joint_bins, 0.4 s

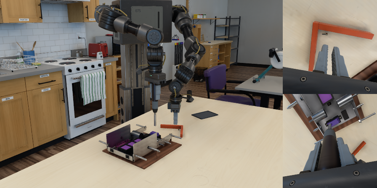R joints 86 15 -109 72 -70 2 47, 588 -164 252, 0 0 -100, -98 -20 0, 30. L joints 51 -4 -83 47 -67 -34 7, 483 13 56, 0 0 -100, 82 -57 0, 10. Torso joints 928. Base. Camera 1734 -706 602, -89 37 -26, 38 92 -2

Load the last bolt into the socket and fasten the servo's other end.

125 110 125 114 130 131 121 0 121 147 132 151 127 122 142 23 134 134 128 117
